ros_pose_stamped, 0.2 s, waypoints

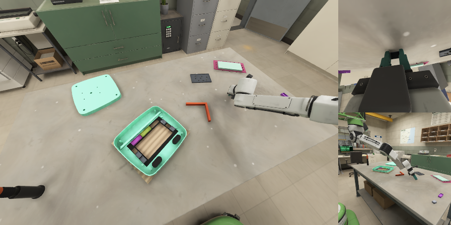R 860 -408 779, 41 -42 -81, 73 69 1, 26. Base. Head -20 56. Camera 509 171 1349, 52 -19 -83, -34 -94 0
pose: {position: {x: 0.8600, y: -0.4079, z: 0.7789}, orientation: {x: 0.379, y: 0.873, z: -0.118, w: 0.283}}
gripper: {position: 0.0260}
base: {forward: 0.0000, left: 0.0000, turn_left: 0.000}
head: {pan: -0.347, tilt: 0.979}

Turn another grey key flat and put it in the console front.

pose: {position: {x: 0.8585, y: -0.4060, z: 0.7965}, orientation: {x: 0.413, y: 0.863, z: -0.090, w: 0.278}}
gripper: {position: 0.0162}
